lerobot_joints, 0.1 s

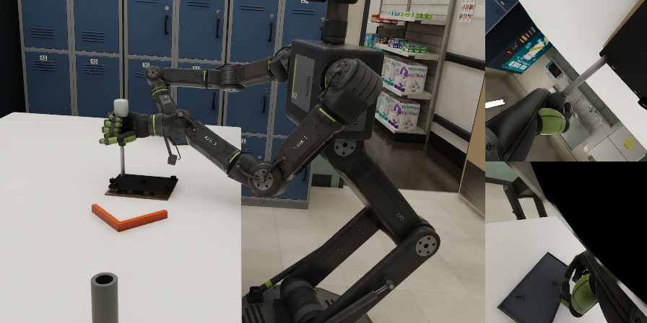R joints 54 55 -44 50 95 -113 -108, 415 -466 39, -17 -4 -99, -26 97 0, 0, tips 17 36 106, 19 58 108, 6 44 74, -10 40 66, -21 39 60. L joints 32 -6 -38 84 -38 -44 -45, 652 -1 147, 86 50 -4, -49 86 12, 0, tips 35 -65 102, 20 -39 67, 5 -37 67, -9 -33 63, -22 -31 61. Torso joints 346. Base. Camera 553 1269 507, -22 -92 -31, -98 21 7
{"right_j1.pos": 54.4, "right_j2.pos": 54.6, "right_j3.pos": -43.6, "right_j4.pos": 49.7, "right_j5.pos": 95.3, "right_j6.pos": -113.0, "right_j7.pos": -108.4, "right_grip.pos": 0, "right_thumb_x.pos": 17.3, "right_thumb_y.pos": 35.6, "right_thumb_z.pos": 106.3, "right_index_x.pos": 18.7, "right_index_y.pos": 58.3, "right_index_z.pos": 108.1, "right_middle_x.pos": 5.9, "right_middle_y.pos": 43.8, "right_middle_z.pos": 74.3, "right_ring_x.pos": -9.6, "right_ring_y.pos": 40.4, "right_ring_z.pos": 66.0, "right_little_x.pos": -21.2, "right_little_y.pos": 39.0, "right_little_z.pos": 59.8, "left_j1.pos": 32.5, "left_j2.pos": -6.0, "left_j3.pos": -37.7, "left_j4.pos": 83.9, "left_j5.pos": -38.2, "left_j6.pos": -44.4, "left_j7.pos": -45.0, "left_grip.pos": 0, "left_thumb_x.pos": 34.6, "left_thumb_y.pos": -65.2, "left_thumb_z.pos": 102.1, "left_index_x.pos": 20.1, "left_index_y.pos": -38.9, "left_index_z.pos": 67.0, "left_middle_x.pos": 5.3, "left_middle_y.pos": -37.4, "left_middle_z.pos": 67.1, "left_ring_x.pos": -9.0, "left_ring_y.pos": -32.6, "left_ring_z.pos": 63.1, "left_little_x.pos": -21.7, "left_little_y.pos": -31.0, "left_little_z.pos": 60.7, "t1.pos": 346.0, "forward.pos": 0.0, "left.pos": 0.0, "turn_left.pos": 0.0}

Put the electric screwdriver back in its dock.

{"right_j1.pos": 54.5, "right_j2.pos": 54.5, "right_j3.pos": -43.6, "right_j4.pos": 49.5, "right_j5.pos": 95.2, "right_j6.pos": -113.0, "right_j7.pos": -108.4, "right_grip.pos": 0, "right_thumb_x.pos": 17.4, "right_thumb_y.pos": 35.8, "right_thumb_z.pos": 106.3, "right_index_x.pos": 18.6, "right_index_y.pos": 58.1, "right_index_z.pos": 108.1, "right_middle_x.pos": 5.8, "right_middle_y.pos": 43.7, "right_middle_z.pos": 74.3, "right_ring_x.pos": -9.7, "right_ring_y.pos": 40.3, "right_ring_z.pos": 65.8, "right_little_x.pos": -21.0, "right_little_y.pos": 39.2, "right_little_z.pos": 59.2, "left_j1.pos": 32.0, "left_j2.pos": -5.9, "left_j3.pos": -37.8, "left_j4.pos": 83.3, "left_j5.pos": -39.3, "left_j6.pos": -43.9, "left_j7.pos": -44.3, "left_grip.pos": 0, "left_thumb_x.pos": 33.5, "left_thumb_y.pos": -68.1, "left_thumb_z.pos": 100.7, "left_index_x.pos": 22.0, "left_index_y.pos": -45.8, "left_index_z.pos": 57.0, "left_middle_x.pos": 5.9, "left_middle_y.pos": -43.5, "left_middle_z.pos": 58.1, "left_ring_x.pos": -9.7, "left_ring_y.pos": -43.5, "left_ring_z.pos": 53.1, "left_little_x.pos": -22.5, "left_little_y.pos": -41.0, "left_little_z.pos": 48.7, "t1.pos": 345.8, "forward.pos": 0.0, "left.pos": 0.0, "turn_left.pos": 0.0}
